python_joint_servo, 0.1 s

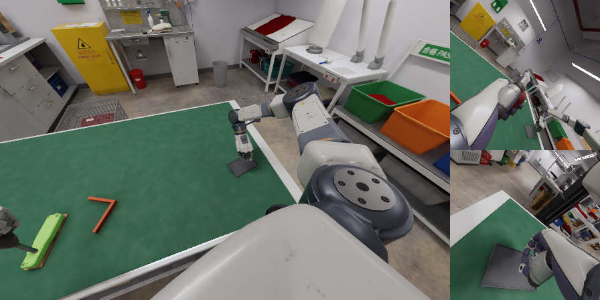R joints 83 54 -122 65 -57 92 22, 425 -442 58, -8 5 -100, -93 36 9, 0, tips 18 41 105, 19 53 107, 7 45 62, -10 43 56, -22 41 51. L joints -1 50 9 115 127 -51 27, 451 218 370, -17 -98 0, -98 17 0, 0, tips 67 -95 78, 21 -43 85, 5 -39 80, -11 -36 75, -30 -51 80. Torso joints 726. Base. Head -39 48. Camera 111 -49 675, 52 -42 -75, -63 -78 0
right.servo_j([1.442, 0.942, -2.131, 1.129, -0.986, 1.604, 0.390])
right.gripper.move(0.000)
right.move_thumb(0.018, 0.041, 0.105)
right.move_index(0.019, 0.053, 0.107)
right.move_middle(0.007, 0.045, 0.062)
right.move_ring(-0.010, 0.043, 0.056)
right.move_little(-0.022, 0.041, 0.051)
left.servo_j([-0.022, 0.880, 0.154, 2.008, 2.223, -0.899, 0.471])
left.gripper.move(0.000)
left.move_thumb(0.067, -0.095, 0.078)
left.move_index(0.021, -0.043, 0.085)
left.move_middle(0.005, -0.039, 0.080)
left.move_ring(-0.011, -0.036, 0.075)
left.move_little(-0.030, -0.051, 0.080)
torso.move(0.726)
base.move(0.000, 0.000, 0.000)
head.move(-0.678, 0.842)

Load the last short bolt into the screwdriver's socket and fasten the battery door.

right.servo_j([1.450, 0.947, -2.130, 1.137, -0.988, 1.611, 0.395])
right.move_thumb(0.020, 0.057, 0.095)
right.move_index(0.022, 0.038, 0.096)
right.move_little(-0.021, 0.041, 0.051)
left.servo_j([-0.022, 0.884, 0.155, 2.010, 2.220, -0.897, 0.473])
left.move_thumb(0.064, -0.096, 0.079)
left.move_index(0.022, -0.043, 0.079)
left.move_middle(0.005, -0.040, 0.075)
left.move_ring(-0.011, -0.036, 0.072)
left.move_little(-0.029, -0.051, 0.079)
